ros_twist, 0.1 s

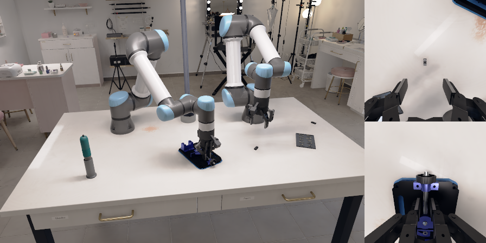R 491 25 42, -1 2 -100, 42 -91 -3, 19. L 413 309 152, 1 0 -100, -70 -71 0, 70. Camera 1625 -211 785, -89 9 -44, 12 99 -3

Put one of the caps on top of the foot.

right_twist: {linear: {x: -0.001, y: -0.005, z: 0.015}, angular: {x: 0.00, y: 0.00, z: 0.00}}
right_gripper: {position: 0.019}
left_twist: {linear: {x: 0.000, y: 0.000, z: 0.000}, angular: {x: 0.00, y: 0.00, z: 0.00}}
left_gripper: {position: 0.070}
